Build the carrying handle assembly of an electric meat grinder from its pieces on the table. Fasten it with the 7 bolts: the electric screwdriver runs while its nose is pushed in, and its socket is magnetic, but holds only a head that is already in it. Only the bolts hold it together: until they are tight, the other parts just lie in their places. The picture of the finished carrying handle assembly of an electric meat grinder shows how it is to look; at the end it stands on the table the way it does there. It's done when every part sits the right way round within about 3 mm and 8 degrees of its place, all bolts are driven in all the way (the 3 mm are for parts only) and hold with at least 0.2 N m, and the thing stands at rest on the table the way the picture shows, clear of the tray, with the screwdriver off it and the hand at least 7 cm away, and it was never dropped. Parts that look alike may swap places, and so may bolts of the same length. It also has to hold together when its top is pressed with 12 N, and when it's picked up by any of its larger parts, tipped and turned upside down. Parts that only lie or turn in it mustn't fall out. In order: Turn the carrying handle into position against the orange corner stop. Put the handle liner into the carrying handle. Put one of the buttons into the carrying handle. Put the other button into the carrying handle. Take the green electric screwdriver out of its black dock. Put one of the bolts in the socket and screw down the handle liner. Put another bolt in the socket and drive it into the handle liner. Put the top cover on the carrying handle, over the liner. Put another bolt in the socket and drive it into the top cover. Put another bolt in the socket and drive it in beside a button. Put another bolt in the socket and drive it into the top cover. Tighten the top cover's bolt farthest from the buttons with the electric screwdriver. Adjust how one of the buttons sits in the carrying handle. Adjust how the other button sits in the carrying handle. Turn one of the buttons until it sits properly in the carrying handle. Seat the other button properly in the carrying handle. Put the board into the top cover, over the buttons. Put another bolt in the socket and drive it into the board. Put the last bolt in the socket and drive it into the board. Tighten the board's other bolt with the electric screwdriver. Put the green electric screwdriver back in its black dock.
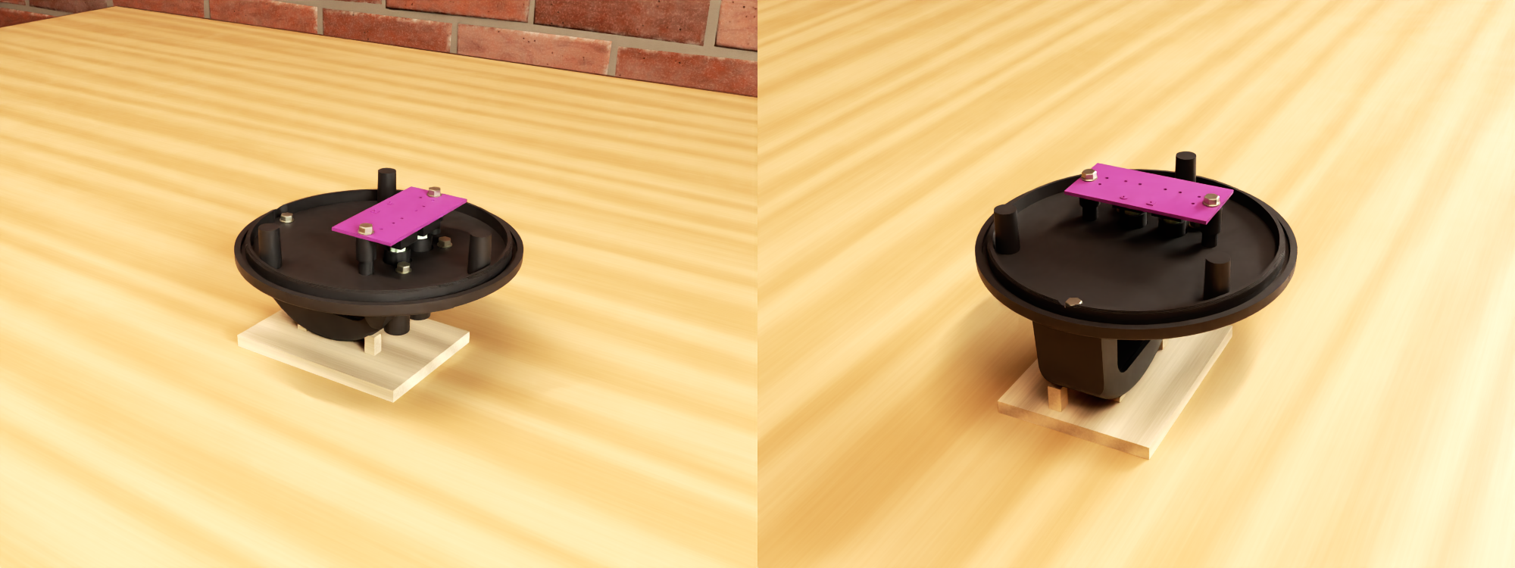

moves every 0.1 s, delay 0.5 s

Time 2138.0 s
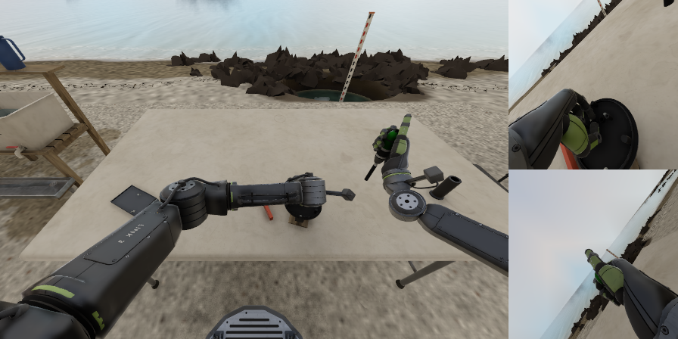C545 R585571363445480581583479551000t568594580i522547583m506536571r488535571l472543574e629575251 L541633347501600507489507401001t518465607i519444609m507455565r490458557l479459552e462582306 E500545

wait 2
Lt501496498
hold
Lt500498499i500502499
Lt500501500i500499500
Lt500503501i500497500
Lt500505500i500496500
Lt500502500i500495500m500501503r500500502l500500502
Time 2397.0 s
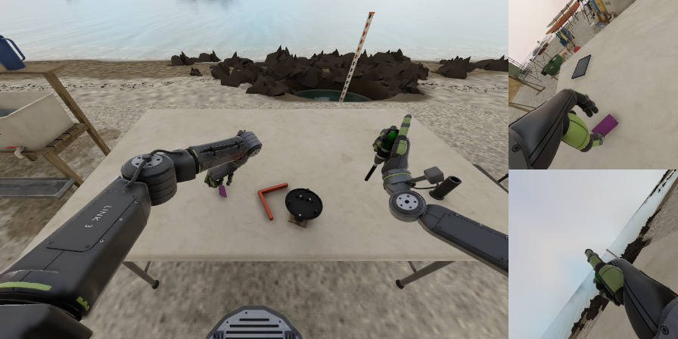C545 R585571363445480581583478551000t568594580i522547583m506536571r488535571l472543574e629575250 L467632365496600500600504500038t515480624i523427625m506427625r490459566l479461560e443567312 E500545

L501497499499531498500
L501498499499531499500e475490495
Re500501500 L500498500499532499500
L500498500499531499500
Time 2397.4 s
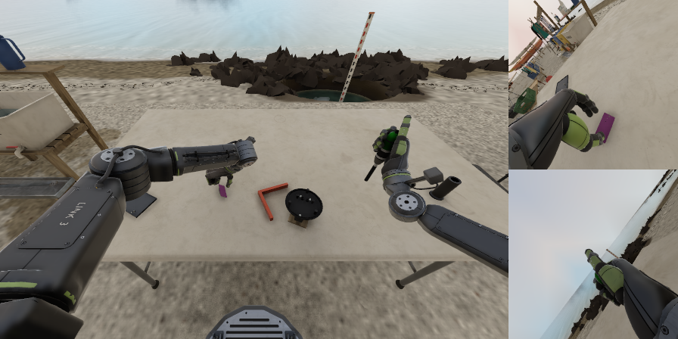C545 R586572363445480581583479551000t568594580i522547583m506536571r488535571l472543574e629575250 L468632365497600501589503454038t515480624i523427625m506427625r490459566l479461560e430563312 E500545

L500496501500527499500
L499501499499519499500
L500499499500512499500
hold
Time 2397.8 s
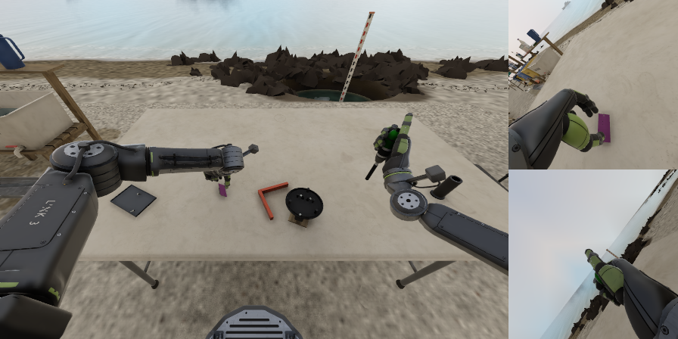C545 R586571363445480581583479551000t568594580i522547583m506536571r488535571l472543574e629575250 L469631365499600500558501418038t515480624i523427625m506427625r490459566l479461560e419558309 E500545

hold
hold
L499499500500500500500
hold
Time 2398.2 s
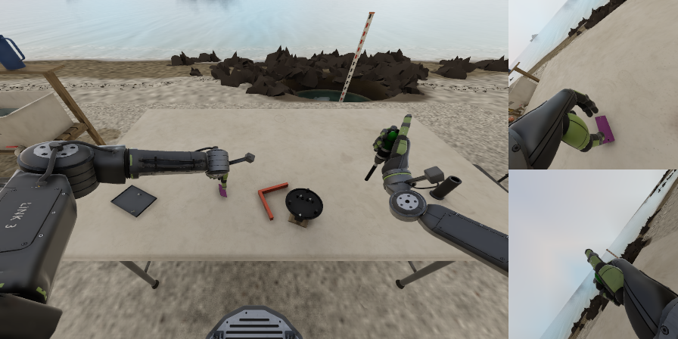C545 R586571363445480581583479551000t568594580i522547583m506536571r488535571l472543574e629575250 L469631365500600499530499405038t515480624i523427625m506427625r490459566l479461560e412557307 E500545

L499499499
hold
hold
hold
hold
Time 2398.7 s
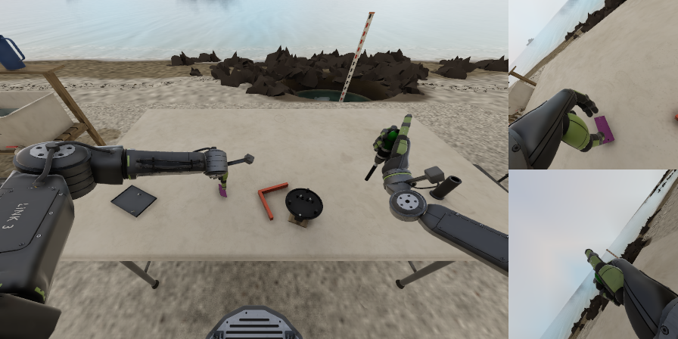C545 R586571363445480581583479551000t568594580i522547583m506536571r488535571l472543574e629575250 L469631366500600500529500404038t515480624i523427625m506427625r490459566l479461560e412557307 E500545

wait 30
L499498499
L499495499
L499492499
L499491499
L499491499
L499493499
hold
hold
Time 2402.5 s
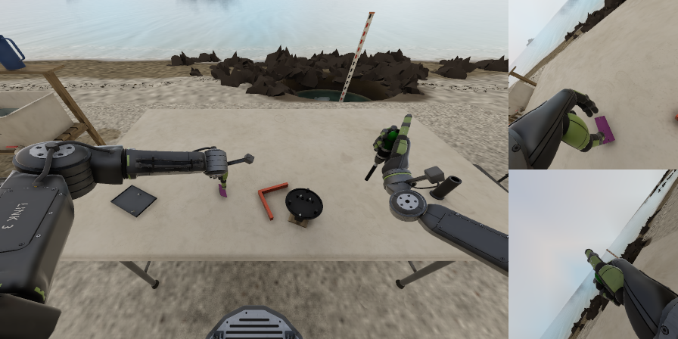C545 R586571363445480581583479551000t568594580i522547583m506536571r488535571l472543574e629575250 L469630365500600500529500404038t515480624i523427625m506427625r490459566l479461560e412556307 E500545

hold
hold
hold
Lt500502500i500497501m500502499
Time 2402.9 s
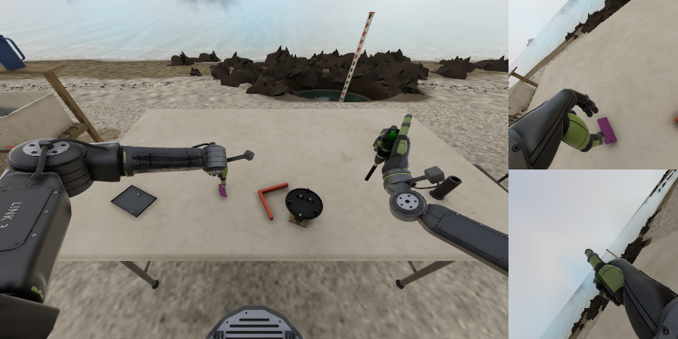C545 R586571363445480581583479551000t568594580i522547583m506536571r488535571l472543574e629575250 L469627365500600500529500404038t515480624i523427625m506427625r490459566l479461560e411555306 E500545

Lt500510501i498487502m499515490
Lt500522501i496479501m499524474
Lt500525500i495474498m500526459
Lt500522498i494481497m502513462
Lt500512497i495489497m501505480
Lm500502493
Lm500500496
hold
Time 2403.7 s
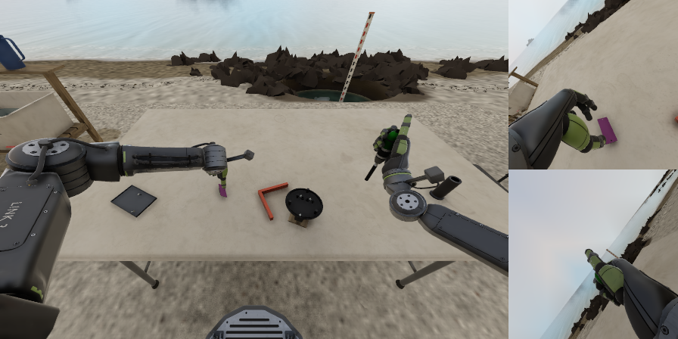C545 R586571363445480581583479551000t568594580i522547583m506536571r488535571l472543574e629575250 L469627365500600500529500404051t515495626i521410627m504448606r490459566l479461560e411555306 E500545

hold
Lt500490502i500505502
L499498499t500484500i500511501
L498497499t500484497i500511501
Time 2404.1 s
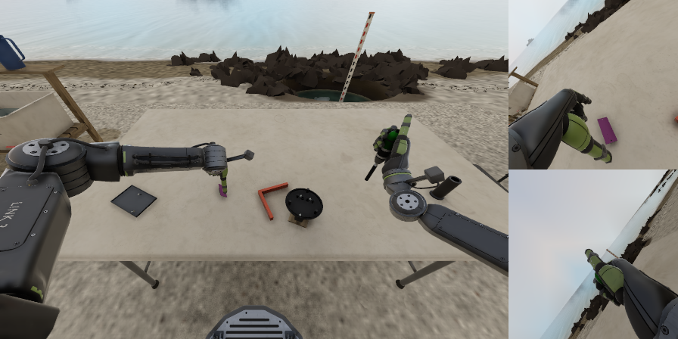C545 R586571363445480581583479551000t568594580i522547583m506536571r488535571l472543574e629575250 L469627365500600500529500404070t515511623i515395624m506458577r490459566l479461560e411555306 E500545

L498496499t500489493i500512496
Lt501489485i500512488
Lt501490486i501514483
L499501499t501488490i501511487
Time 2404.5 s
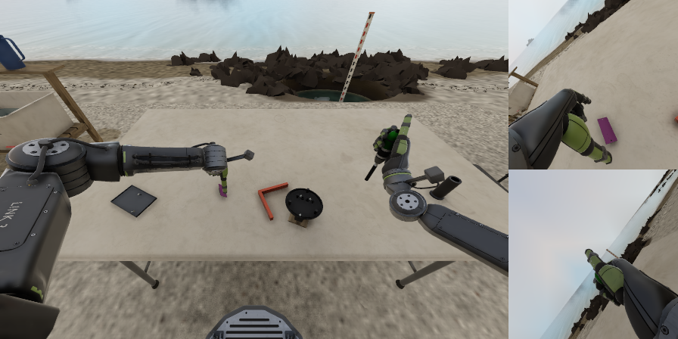C545 R586571363445480581583479551000t568594580i522547583m506536571r488535571l472543574e629575250 L469627365500600500529500404065t515507624i515398625m506456574r490459566l479461560e411555306 E500545

L499504499t501488496i501510494
L498506499t501489499i501510499
L499507499t501491499i501512499
L499507499i501505500
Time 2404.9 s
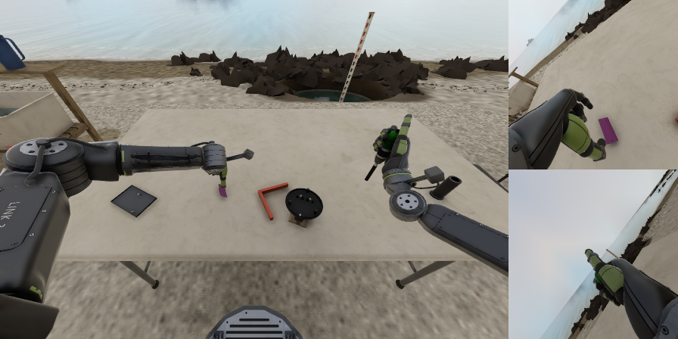C545 R586571363445480581583479551000t568594580i522547583m506536571r488535571l472543574e629575250 L469627365500600500529500404036t516488613i515417617m506456574r490459566l479461560e411555306 E500545

L499507499i501505500
L499507499t500501500i500501500
L499507499t500502499i501506498m500500499r500500499l500500499
L499507499t501495497i502511495m500500497r500500497l500500497
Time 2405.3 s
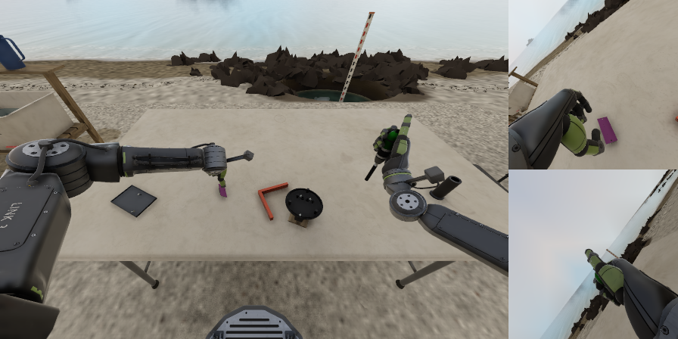C545 R586571363445480581583479551000t568594580i522547583m506536571r488535571l472543574e629575250 L469629365500600500529500404016t517474607i517430608m506456574r490459566l479461560e411556306 E500545

L499508499t501489496i502513494m500500497
L499508498t501491497i501508497m500500497r500500497l501500497
L498507498t499502502i498492504m500500502r500500502l500500502e502502501
L498506499m500500502r500500502l500500502
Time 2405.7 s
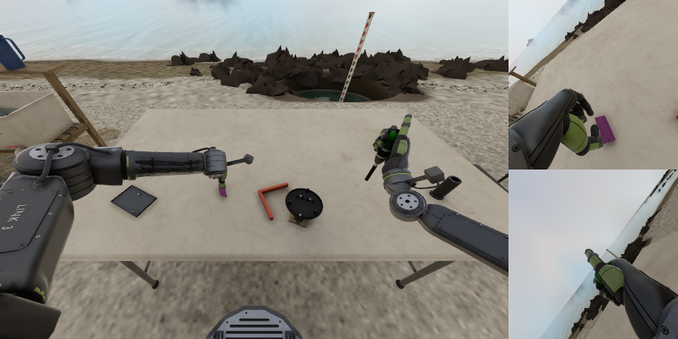C545 R586571363445480581583479551000t568594580i522547583m506536571r488535571l472543574e629575250 L469632365500600499529500404010t517471606i518436608m506456574r490459566l479461560e412558306 E500545

L499504499t499506503m500500502
L499503499m500500502r500500502l500500501
hold
hold
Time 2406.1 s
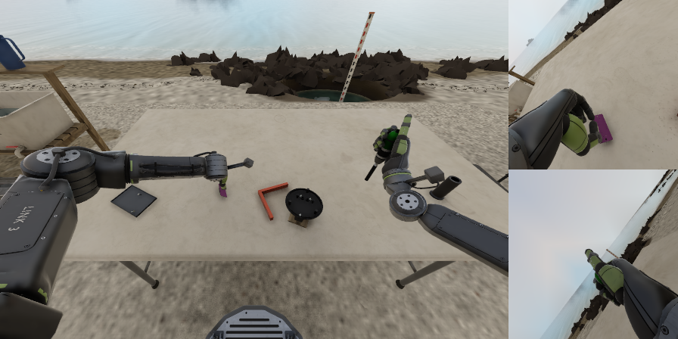C545 R586571363445480581583479551000t568594580i522547583m506536571r488535571l472543574e629575250 L469636365500600499529500404000t518462603i520448603m506456570r490460562l479461556e412560306 E500545

hold
hold
hold
hold
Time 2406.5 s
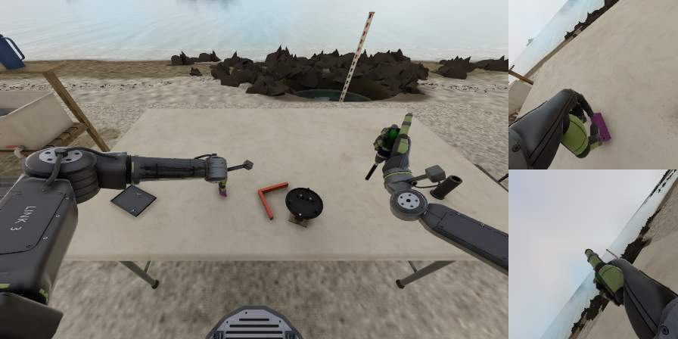C545 R586571363445480581583478551000t568594580i522547583m506536571r488535571l472543574e629575250 L468638365500600500529500404006t517469606i518438608m506457573r490460565l479461559e413560307 E500545

L499500499
L499503499
L499507499
L499510499
L499509499
L499507498
L498504498
L496501498
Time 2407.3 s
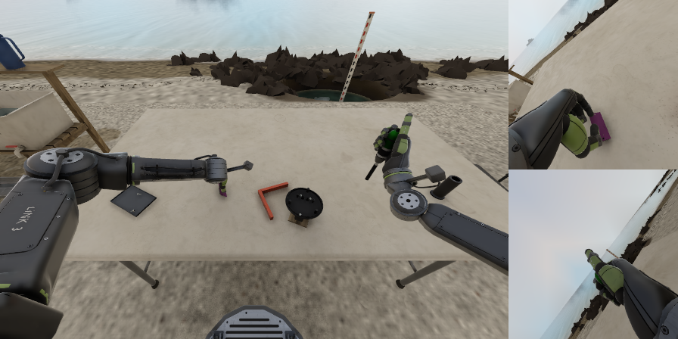C545 R586571363445480581583479551000t568594580i522547583m506536571r488535571l472543574e629575250 L468639365500600500529500404007t517469606i518438608m506457574r490460566l479461559e413561307 E500545

L495499499
L496499499
L497498498
L496499498
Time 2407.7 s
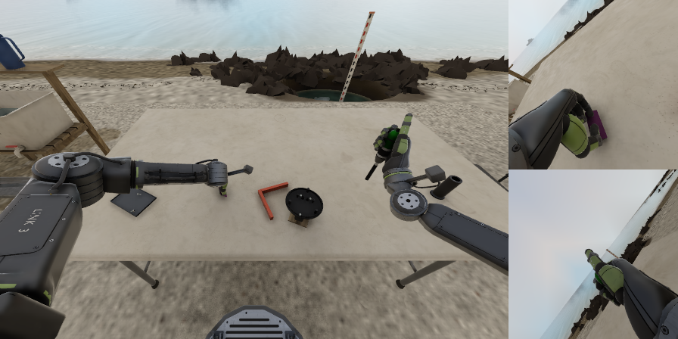C545 R586571363445480581583479551000t568594580i522547583m506536571r488535571l472543574e629575250 L468643365500600499529500404007t517469606i518438608m506457574r490460566l479461559e413564306 E500545

L496499498
L496499498
L496499498
L496498498
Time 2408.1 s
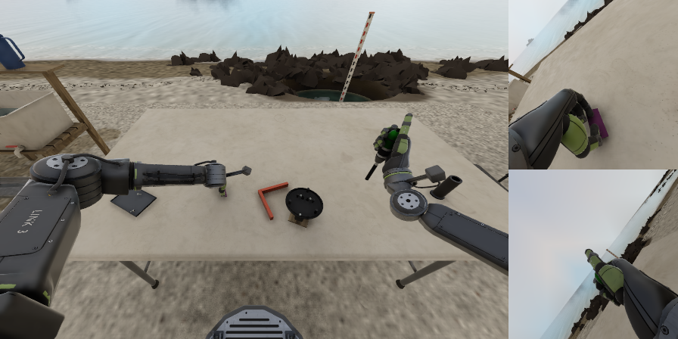C545 R586571363445480581583479551000t568594580i522547583m506536571r488535571l472543574e629575250 L467643365500600500529500404007t517469606i518438608m506457574r490460566l479461559e412563306 E500545

L496498498
L496499498
L496499498
L497500498
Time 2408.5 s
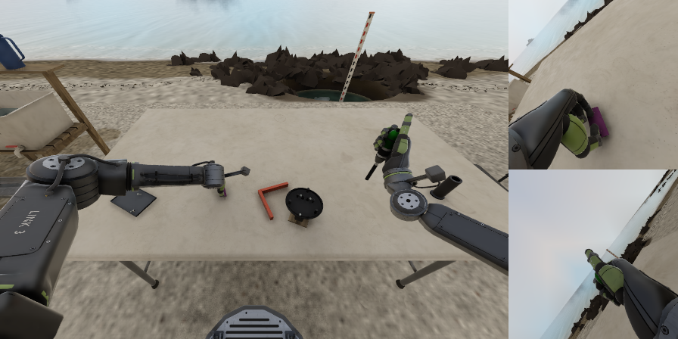C545 R586571363445480581583479551000t568594580i522547583m506536571r488535571l472543574e629575250 L465643364500600500529500404007t517469606i518438608m506457574r490460566l479461559e411563305 E500545

L497500499e500497500
hold
L498499499
L498501498
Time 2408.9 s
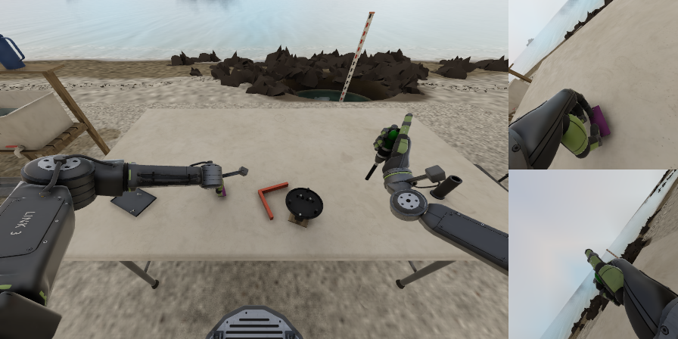C545 R586571363445480581583479551000t568594580i522547583m506536571r488535571l472543574e629575250 L464643364500600500529500404007t517469606i518438608m506457574r490460566l479461559e410563305 E500545

hold
L498500499
hold
L498498499
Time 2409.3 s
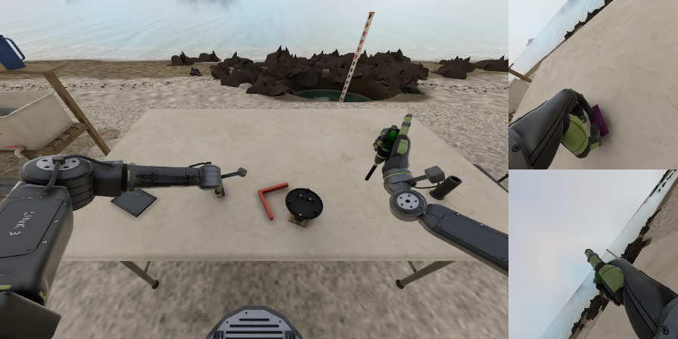C545 R586571363445480581583479551000t568594580i522547583m506536571r488535571l472543574e629575250 L463644364500600500529500404007t517469606i518438608m506457574r490460566l479461559e409563305 E500545

L499494499i500499501
L500488499
L500482499
L499478499
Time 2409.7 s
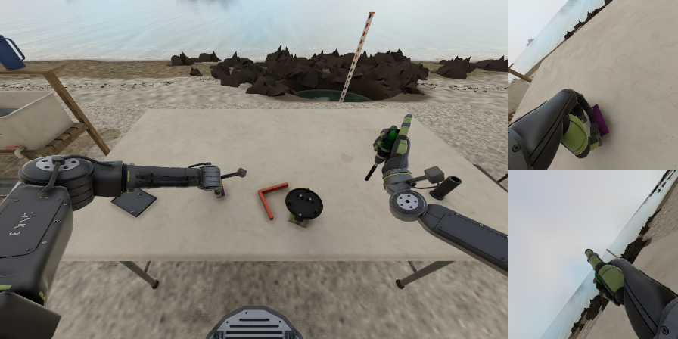C545 R586571363445480581583479551000t568594580i522547583m506536571r488535571l472543574e629575250 L463644364500600500529500404006t517469606i518438607m506457574r490460566l479461559e409563305 E500545

L498479500
L498488499
hold
hold
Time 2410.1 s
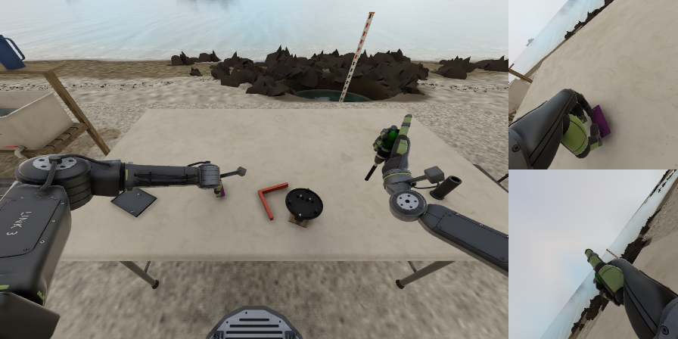C545 R586571363445480581583479551000t568594580i522547583m506536571r488535571l472543574e629575250 L463641363500600500529500404007t517469606i518437608m506457574r490460566l479461559e408561304 E500545

hold
hold
hold
hold
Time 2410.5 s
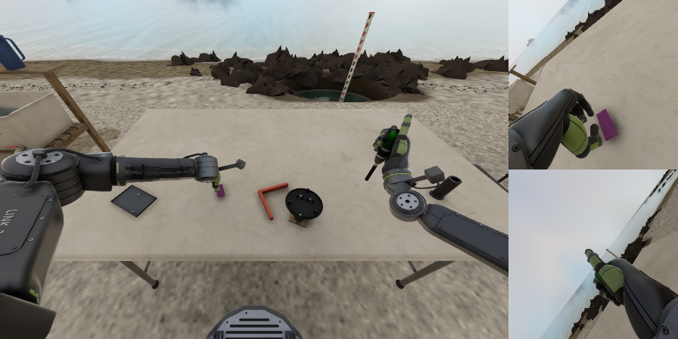C545 R586571363445480581583479551000t568594580i522547583m506536571r488535571l472543574e629575250 L463635363500600500529500404007t517469606i518437608m506457574r490460566l479461559e407559304 E500545

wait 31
Lt501504505i499495506m499500505
Lt501516515i498481515m499497522
Lt501528518i503467516m498475543
Lt498535511i505466508m498443543
Lt499527503i505481502m501442527
Lt497515499i504494500m502468507
Lt498506498i503497499m502486499
Lt499502499i502497499
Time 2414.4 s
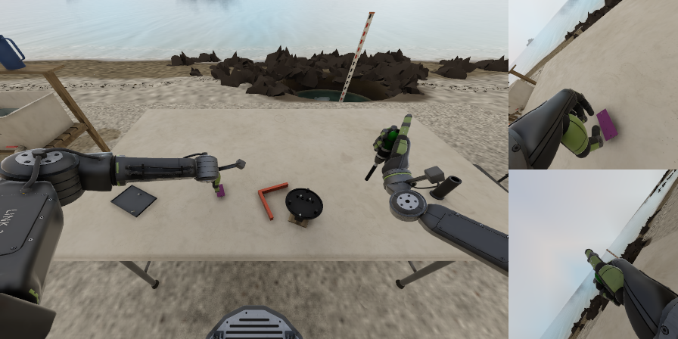C545 R586571363445480581583479551000t568594580i522547583m506536571r488535571l472543574e629575250 L463635363500600500529500404023t518479617i516424620m506456589r490460566l479461559e407559304 E500545

hold
Lm500498500
Lt500495501i500501500m500503500
L499497499500499500500t500484501i500512500m500513500
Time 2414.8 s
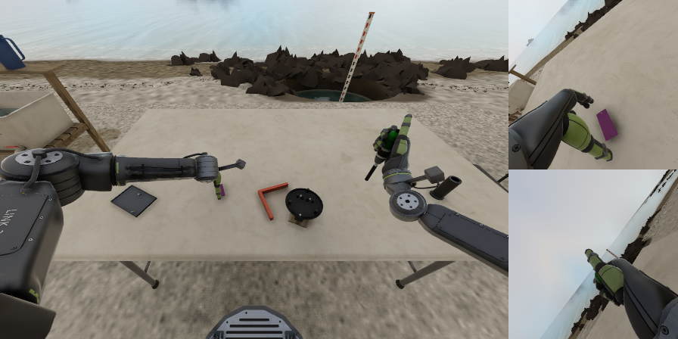C545 R586571363445480581583479551000t568594580i522547583m506536571r488535571l472543574e629575250 L463635363500600500529500404096t516511623i523397625m506399626r490460566l479461559e407559304 E500545

L500494499500496500500t500485501
L501492498501489500500i500508499m500513500e508496505
Re500500501 L501493496501482500500t500492500i500509499m500513500
L502495495501476500500t500490499i500512500m500512500
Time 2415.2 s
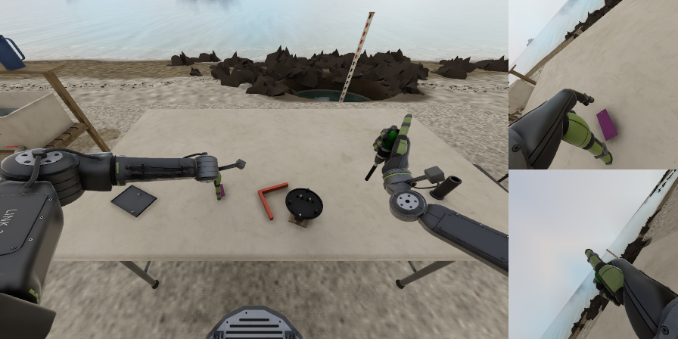C545 R586571363445480581583479551000t568594580i522547583m506536571r488535571l472543574e629575250 L463635363500600500529500404096t515511623i524397625m506394625r490460566l479461559e407559304 E500545

L502495496501471500500t499499498i500512500m500512500
L501499495500470501500t499491499i500512500m500511500
L502497495500470501500t500490499i500505500m500505500
L502497495501469501500t500490500i500505500m500504500
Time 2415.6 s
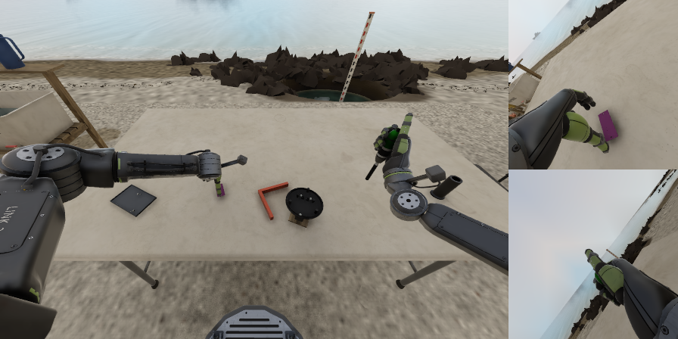C545 R586571363445480581583479551000t568594580i522547583m506536571r488535571l472543574e629575250 L463632363500600500543500410068t516494626i523410625m506412625r490460566l479461559e410557306 E500545

L502497495501469501500t500497500i500504500m500504500r500500499
L502497495500470501500t501489498i499509499m500509498r500500497l500500498e528506506
L503497496500470501500t502481496i499511498m500511497l501500497
L503497496500470501500t500500501i500497500m500497500r499500500l501500500
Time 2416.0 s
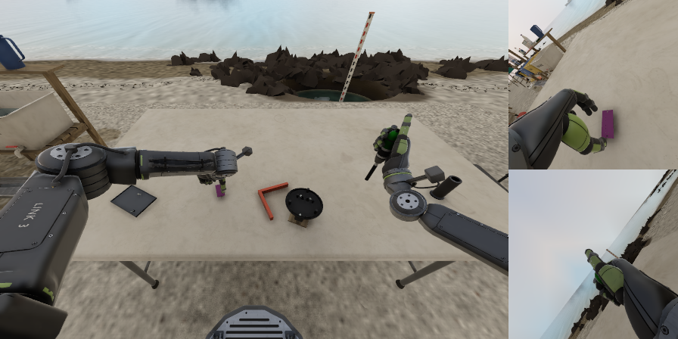C545 R586571363445480581583479551000t568594580i522547583m506536571r488535571l472543574e629575250 L464631361499600501577502437044t515485624i523425625m506425625r490460566l479461559e420560309 E500545

L502498495500470501500t499507502m500493502r500500502l500500502
L502499496500472501500r500500502l500500502
L501500496500475501500l500500501e524503501
L500502496500482501500
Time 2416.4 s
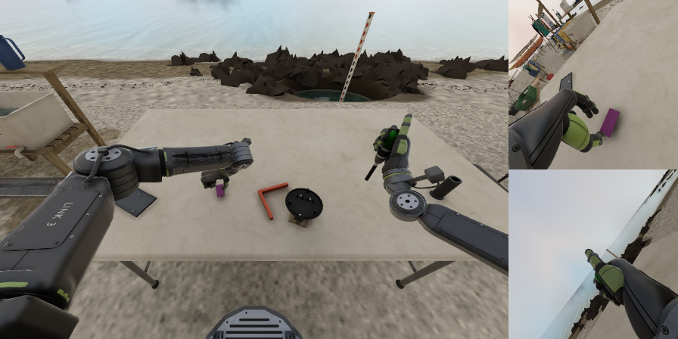C545 R586571363445480581583478551000t568594580i522547583m506536571r488535571l472543574e629575250 L466630360497600501597503478023t516472623i523434624m506434623r490460564l479461558e431564312 E500545

L500504497500490500500t500501500e512498501
L500504498500495500500
hold
hold
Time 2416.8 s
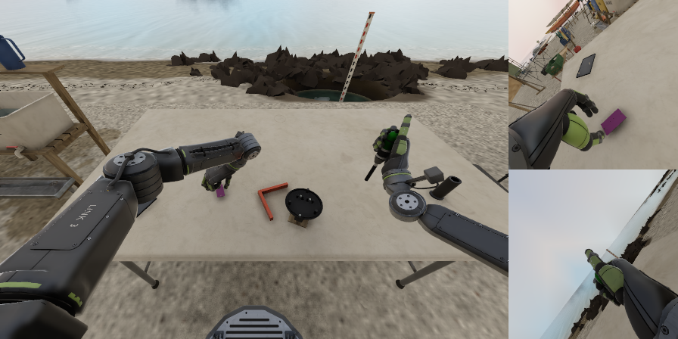C545 R585571363445480581583479551000t568594580i522547583m506536571r488535571l472543574e629575250 L467630358495600499598505520036t515478625i523427625m506427625r490460566l479461559e441567312 E500545

hold
hold
hold
hold
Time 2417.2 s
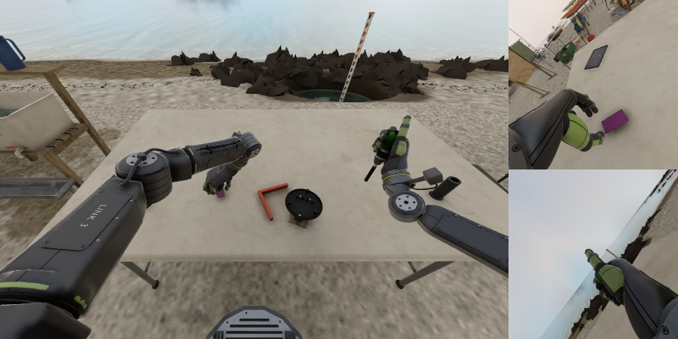C545 R585572363445480581583479551000t568594580i522547583m506536571r488535571l472543574e629575250 L467632358495600498595505530037t515479625i523427625m506427625r490460566l479461559e444567312 E500545

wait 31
L498501501
L497504505
L496509510
L494514514
L494516513
L496514507
L499511502
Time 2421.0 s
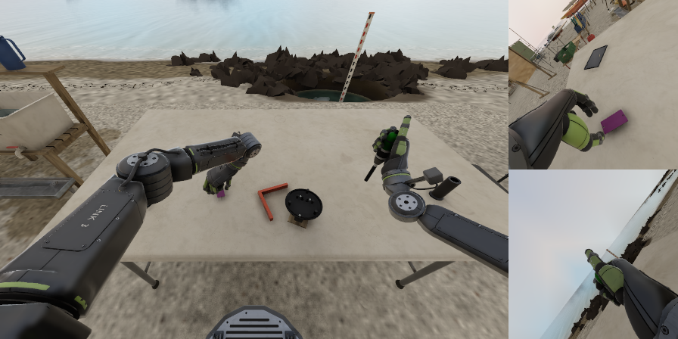C545 R585572363445480581583478551000t568594580i522547583m506536571r488535571l472543574e629575250 L466633359495600498595505530037t515479625i523427625m506427625r490460566l479461559e445568312 E500545

L499508499
L499505498
L499502499
L500500499
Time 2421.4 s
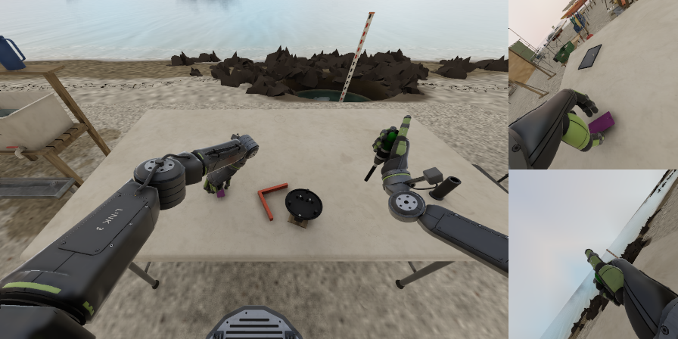C545 R586572363445480581583479551000t568594580i522547583m506536571r488535571l472543574e629575250 L465640364495600498595505530037t515479625i523427625m506427625r490460566l479461559e452571311 E500545

hold
hold
hold
L499499499
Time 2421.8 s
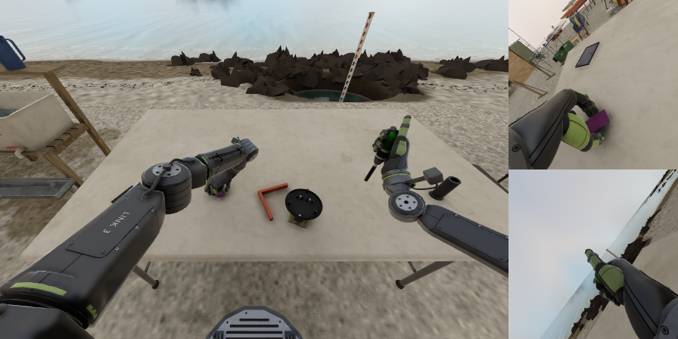C545 R585572363445480581583478551000t568594580i522547583m506536571r488535571l472543574e629575250 L465643365495600498595505530037t515479625i523427625m506427625r490460566l479461559e454573310 E500545

hold
hold
hold
hold
hold
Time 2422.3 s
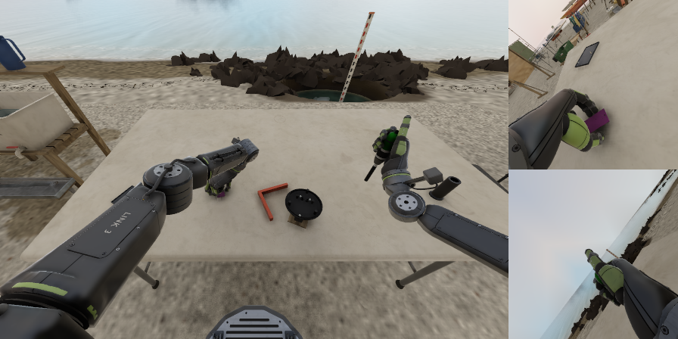C545 R585572363445480581583478551000t568594580i522547583m506536571r488535571l472543574e629575250 L465643365495600498595505530037t515479625i523427625m506427625r490460566l479461559e455573310 E500545

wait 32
Lt500494500i500504500m500505500
hold
Li500504500m500505500
Li501500500m500501500
hold
Lt500499500i501500500m500501500r500500499l500500499
Li500501500
hold
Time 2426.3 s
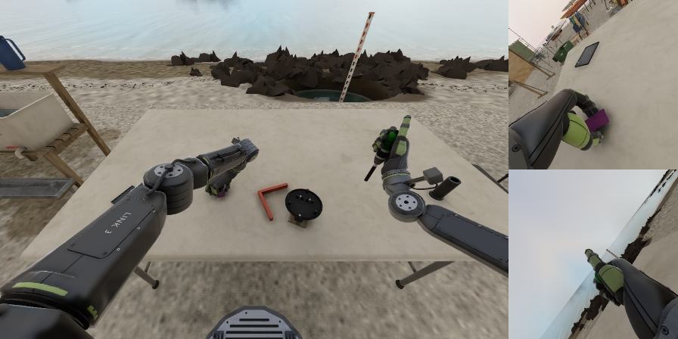C545 R585572363445480581583479551000t568594580i522547583m506536571r488535571l472543574e629575250 L465643365495600498595505530028t515474625i523430625m506431625r490460566l479461559e455573310 E500545

Lt500499500
hold
Li500501500
hold
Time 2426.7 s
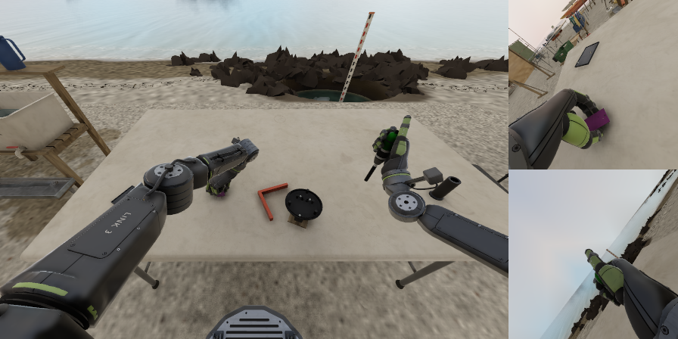C545 R585572363445480581583479551000t568594580i522547583m506536571r488535571l472543574e629575250 L465643365495600498595505530027t515473625i524430625m506432625r490460565l479461559e455573310 E500545

hold
hold
hold
hold
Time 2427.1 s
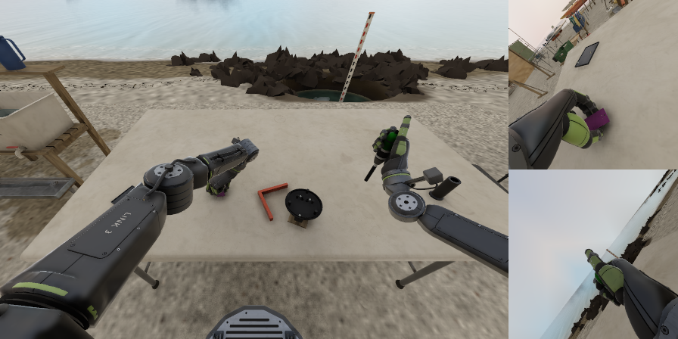C545 R585572363445480581583479551000t568594580i522547583m506536571r488535571l472543574e629575250 L465643365495600498595505530026t515473625i524431625m506433625r490460565l479461558e455573310 E500545

hold
hold
hold
hold
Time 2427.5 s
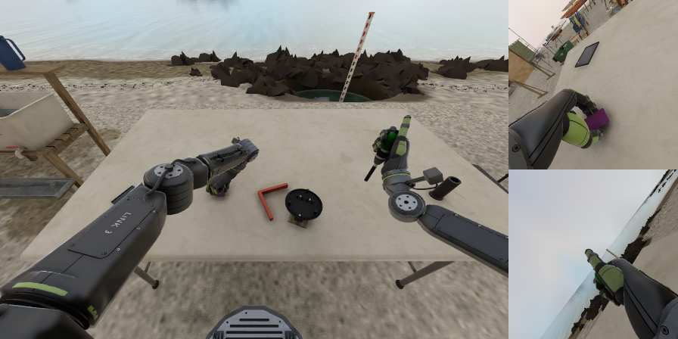C545 R585572363445480581583479551000t568594580i522547583m506536571r488535571l472543574e629575250 L465643365495600498595505530025t515473625i524432625m506433625r490460565l479461558e455573310 E500545

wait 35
L499498498
L499497498
L499495499
L499493499
L499488499
L499484499
L498485498
L498489498
L499494498
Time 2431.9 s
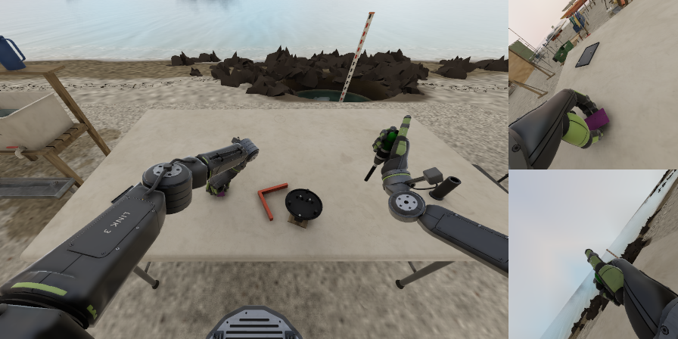C545 R585572363445480581583479551000t568594580i522547583m506536571r488535571l472543574e629575250 L465642365495600498595505530025t515473625i524432625m506433625r490460565l479461558e454573311 E500545

hold
L499498499
hold
L499499499
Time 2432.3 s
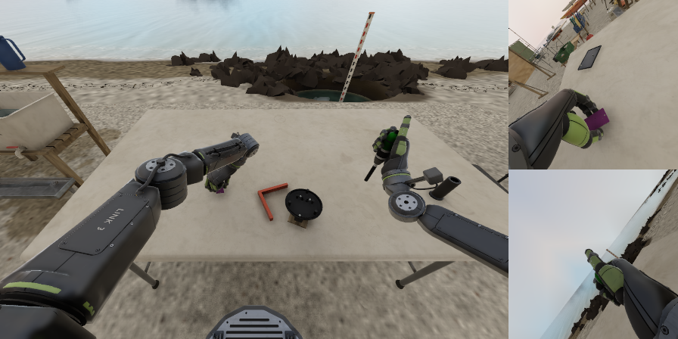C545 R585572363445480581583478551000t568594580i522547583m506536571r488535571l472543574e629575250 L465637365495600499595505530025t515473625i524432625m506433625r490460565l479461558e451570312 E500545

hold
hold
hold
hold
